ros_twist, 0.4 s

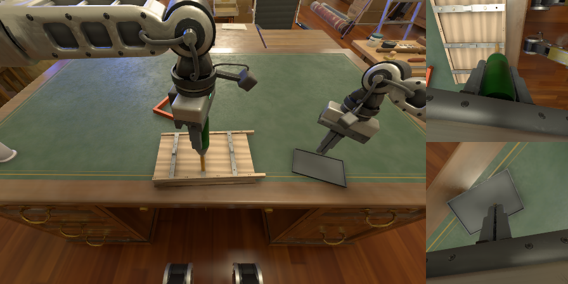R 419 -306 76, -10 18 -98, 57 82 9, 2. L 374 28 181, 0 0 -100, -98 20 0, 37. Base. Head 0 50. Camera 117 0 466, 64 0 -77, 0 -100 0

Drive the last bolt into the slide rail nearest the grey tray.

right_twist: {linear: {x: 0.014, y: 0.177, z: 0.007}, angular: {x: 0.37, y: 0.27, z: -0.55}}
right_gripper: {position: 0.000}
left_twist: {linear: {x: -0.001, y: 0.005, z: 0.002}, angular: {x: 0.00, y: 0.00, z: 0.00}}
left_gripper: {position: 0.000}
cmd_vel: {linear: {x: 0.000, y: 0.000}, angular: {z: 0.000}}
head: {pan: 0.00, tilt: 0.00}
